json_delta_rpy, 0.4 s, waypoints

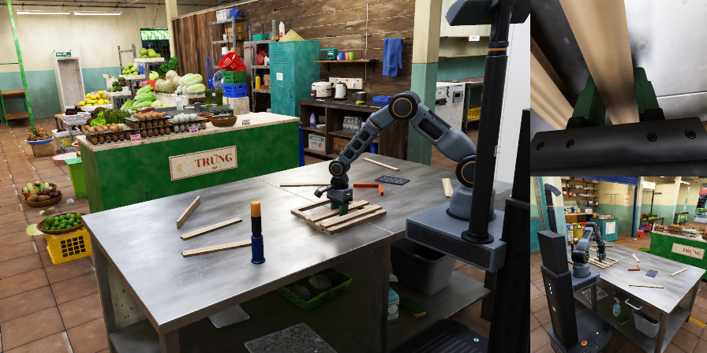R 485 216 792, 0 -1 -100, 100 1 0, 34. Base. Camera -688 1337 1415, 80 -53 -28, -56 -83 -4

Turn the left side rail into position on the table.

{"arm": {"position": {"x": 0.6, "y": -0.1, "z": -8.7}, "rotation": {"roll": 0.3, "pitch": 0.2, "yaw": 0.0}, "grip": 0.01}, "base": {"forward": 0.2, "left": 0.0, "turn_left": 0.0}}
